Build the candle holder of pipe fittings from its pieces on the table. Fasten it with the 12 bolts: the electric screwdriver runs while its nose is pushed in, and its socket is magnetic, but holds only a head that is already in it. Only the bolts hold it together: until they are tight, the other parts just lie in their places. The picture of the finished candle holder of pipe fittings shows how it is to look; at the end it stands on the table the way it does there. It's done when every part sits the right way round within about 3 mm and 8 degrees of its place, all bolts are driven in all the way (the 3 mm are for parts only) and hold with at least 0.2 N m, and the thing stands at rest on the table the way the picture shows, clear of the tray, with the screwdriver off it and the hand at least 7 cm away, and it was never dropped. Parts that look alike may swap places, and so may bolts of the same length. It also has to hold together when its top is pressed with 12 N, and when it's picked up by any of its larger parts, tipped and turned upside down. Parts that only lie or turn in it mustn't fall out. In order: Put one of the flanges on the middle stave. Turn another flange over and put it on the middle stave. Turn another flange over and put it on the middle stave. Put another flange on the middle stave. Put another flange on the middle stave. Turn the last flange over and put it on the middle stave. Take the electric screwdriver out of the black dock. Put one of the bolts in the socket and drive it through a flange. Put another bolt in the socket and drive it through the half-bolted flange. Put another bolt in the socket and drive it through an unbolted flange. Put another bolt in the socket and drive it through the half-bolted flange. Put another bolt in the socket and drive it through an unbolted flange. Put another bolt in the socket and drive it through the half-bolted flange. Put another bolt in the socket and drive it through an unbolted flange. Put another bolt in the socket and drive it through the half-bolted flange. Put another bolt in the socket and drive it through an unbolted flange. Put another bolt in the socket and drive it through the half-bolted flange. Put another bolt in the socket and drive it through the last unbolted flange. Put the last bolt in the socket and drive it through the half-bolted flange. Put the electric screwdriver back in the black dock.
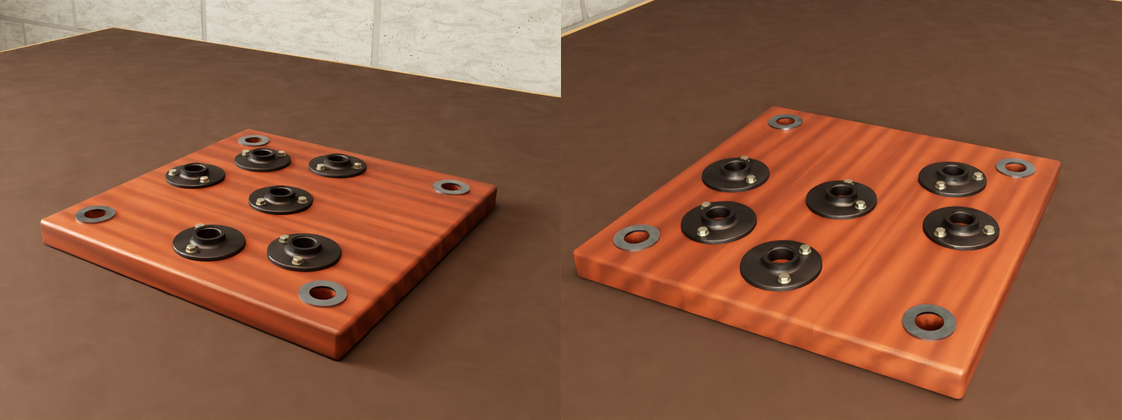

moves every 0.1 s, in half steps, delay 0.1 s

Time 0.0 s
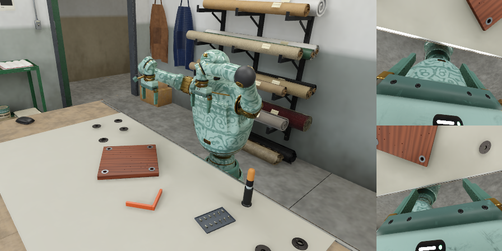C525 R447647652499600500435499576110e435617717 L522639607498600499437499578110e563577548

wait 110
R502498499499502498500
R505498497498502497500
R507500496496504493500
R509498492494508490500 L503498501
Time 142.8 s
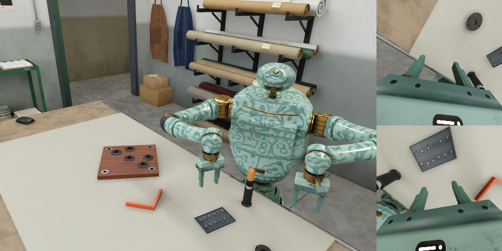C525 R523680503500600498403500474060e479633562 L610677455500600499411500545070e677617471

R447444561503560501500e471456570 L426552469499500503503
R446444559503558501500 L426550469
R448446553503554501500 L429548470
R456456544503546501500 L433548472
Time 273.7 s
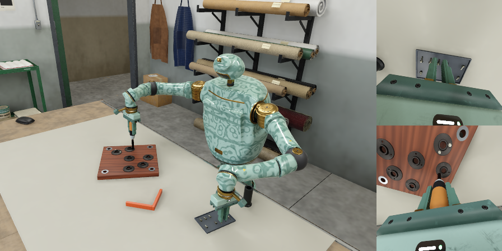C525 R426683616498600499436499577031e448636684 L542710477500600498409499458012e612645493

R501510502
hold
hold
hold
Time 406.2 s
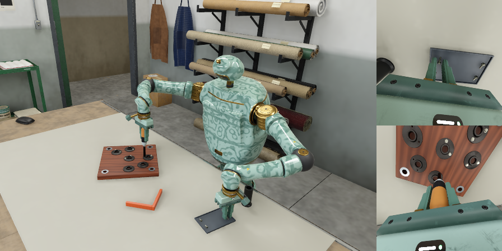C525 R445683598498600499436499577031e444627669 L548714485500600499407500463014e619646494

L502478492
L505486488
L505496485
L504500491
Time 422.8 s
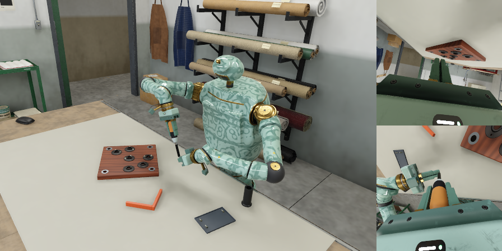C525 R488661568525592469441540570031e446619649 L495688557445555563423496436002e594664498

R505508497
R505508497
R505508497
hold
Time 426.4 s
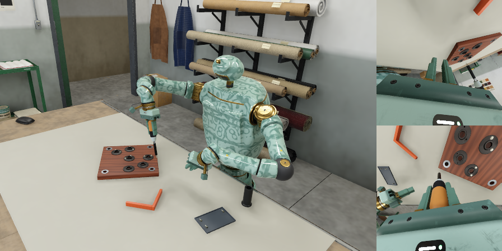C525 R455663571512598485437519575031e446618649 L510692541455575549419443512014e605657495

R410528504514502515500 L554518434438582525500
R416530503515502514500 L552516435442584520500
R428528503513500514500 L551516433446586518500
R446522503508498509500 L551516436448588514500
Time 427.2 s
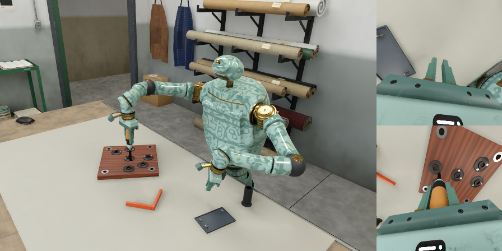C525 R430675572499600500436499577031e447622641 L533700511481596522528483595014e614652494

L554508441465596492500
L549514446471590489500
L535528461479568491500
L519536477487546494500
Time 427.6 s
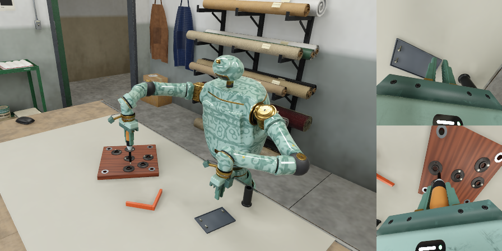C525 R430676572499600500436500577031e447623641 L543703498496600507582499557014e617652495

L507534489493528495500
L504526495495514496500
L503518498496508498500
L503510501
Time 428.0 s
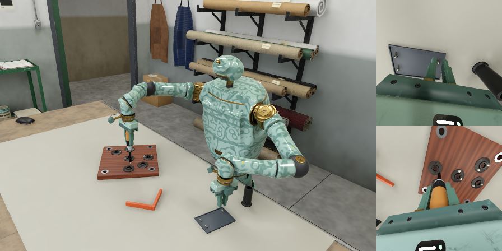C525 R430676572499600500436500577031e447623641 L545710496501600502592498540014e617655496

L501504502
L501500502500500500500
hold
hold
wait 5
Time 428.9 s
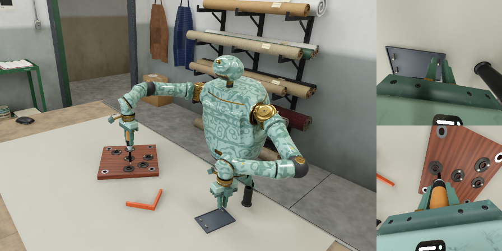C525 R430676572499600500436500577031e447623641 L545711496501600502592499539014e617655496

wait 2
R501502502
R501504502
R500504500 L500500500
R500502500
R500502500
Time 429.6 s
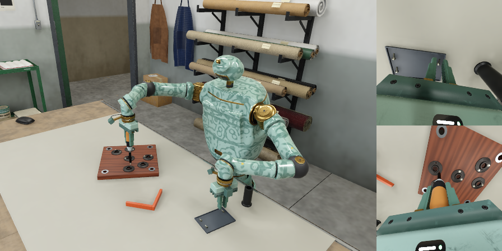C525 R430677572499600500436500577031e447623641 L545711496501600502592499539014e617655496

R498504501
R499504503
R501506502
R503506501
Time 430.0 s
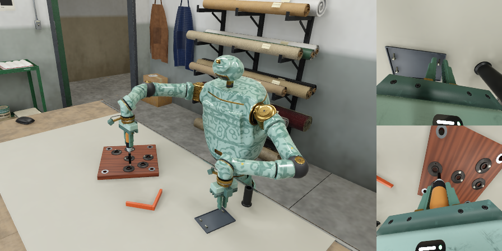C525 R430678572499600500436499577031e446625641 L545711496501600502592499539014e617655496

R502506499
R502506499
R501506502
R501506502
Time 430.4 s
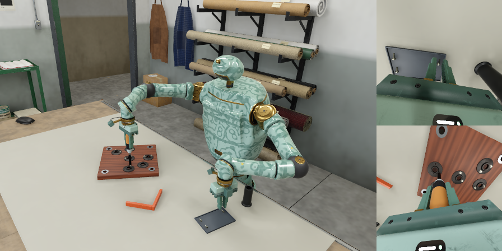C525 R430680572499600500436499577031e446626641 L545711496501600502592499539014e617655496

R501506502
R501498502
hold
R500498500
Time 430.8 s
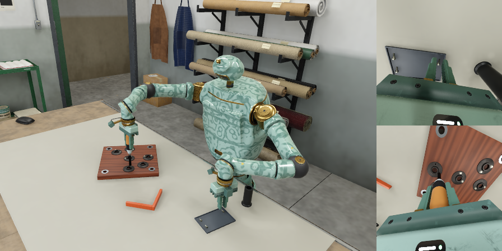C525 R430681572498600500436499577031e446626641 L545711496501600502592499539014e617655496

hold
hold
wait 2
R503500501
R503504501
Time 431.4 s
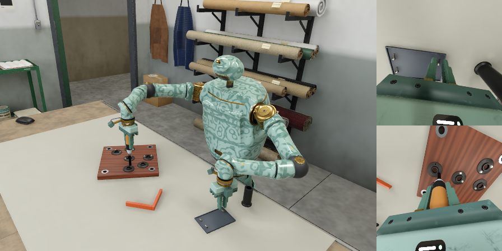C525 R430681572499600500436499577031e446626641 L545711496501600502592499539014e617655496

R501508502
R501510502
R500508500500500500500
hold
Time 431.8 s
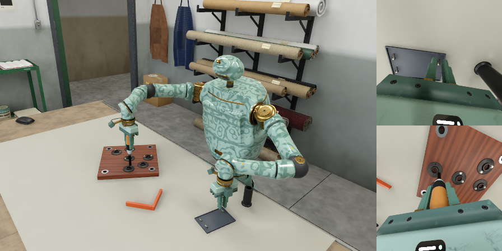C525 R430682572498600499436499577031e446626641 L545711496501600502592499539014e617655496

R501508502
R501510502
hold
R500508500
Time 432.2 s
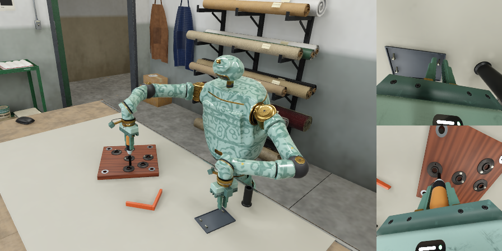C525 R430682572498600500436499577031e446626642 L545711496501600502592499539014e617655496

hold
hold
hold
R500508500
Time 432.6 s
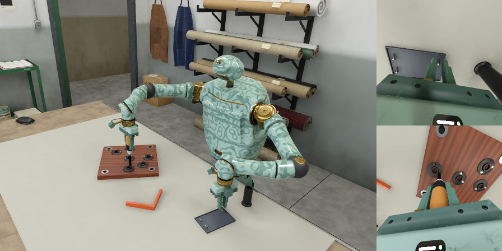C525 R430682572498600500436499577031e446626641 L545711496501600502592499539014e617655496

R500510500
hold
hold
R501510502
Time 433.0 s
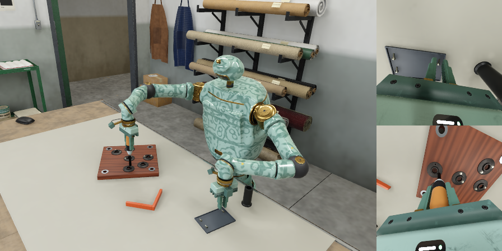C525 R430682572498600500436499577031e446627641 L545711496501600502592499539014e617655496

hold
hold
R500510500
hold
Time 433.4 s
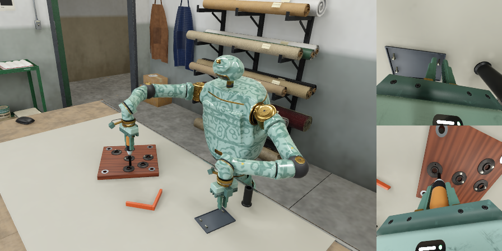C525 R430683572498600500436499577031e446627641 L545711496501600502592499539014e617655496

R500510500
hold
R500510500
hold
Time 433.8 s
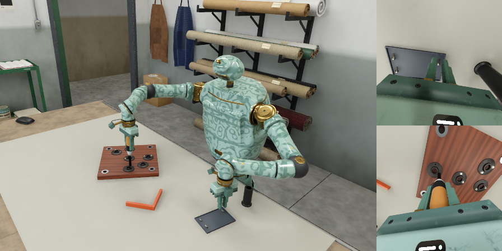C525 R430683572498600500436499577031e446627641 L545711496501600502592499539014e617655496

R501510502
hold
R500510500
R500512500
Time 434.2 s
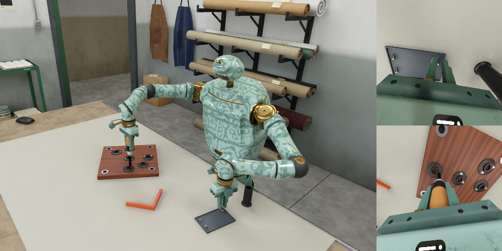C525 R430683572498600500436499577031e446627641 L545711496501600502592499539014e617655496

hold
hold
hold
hold
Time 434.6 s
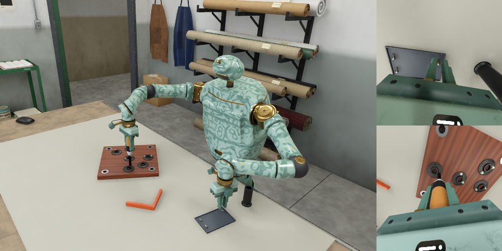C525 R430683572498600500436499577031e446627641 L545711496501600502592499539014e617655496

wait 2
L501502497
L503502494
L504504491500502500500
L502504492
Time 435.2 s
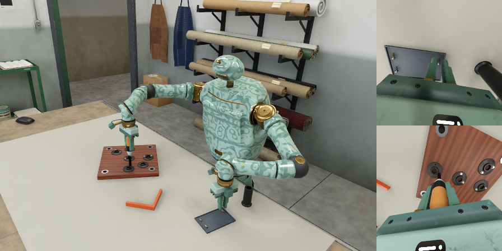C525 R430683572498600500436499577031e446627641 L546711495501600502592499538014e617656496

L503504494
L503502494
L502502492500502500500
L500504493
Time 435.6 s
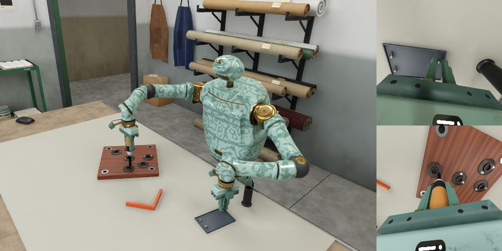C525 R430683572498600500436499577031e446627641 L546712493501600502593499538014e618656496

L501506497
L500506500
L498508501
L498508501
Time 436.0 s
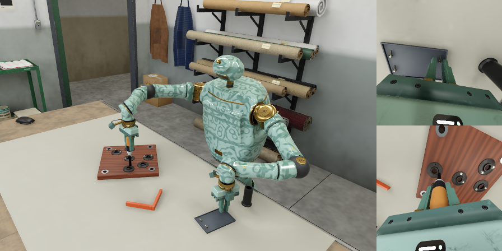C525 R430683572498600500436499577031e446627641 L547713492501600502593499537014e618656496

L498508501
L498506501
L500500500
hold
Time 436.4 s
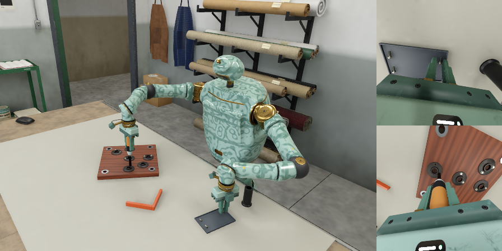C525 R430683572498600500436499577031e446627641 L546714492501600502593499537014e618657496

hold
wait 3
L500500500500500500492
hold
hold
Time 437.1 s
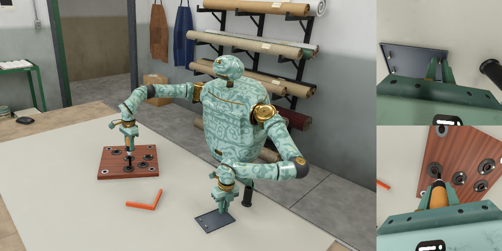C525 R430683572498600500436499577031e446627641 L547714493501600502593499537008e618657496

hold
L498500501500500500497
L498500501500500500497
L498500501500500500497
L500500500500500500497
L499500498500500500497
L496494498500500500497
L492486493
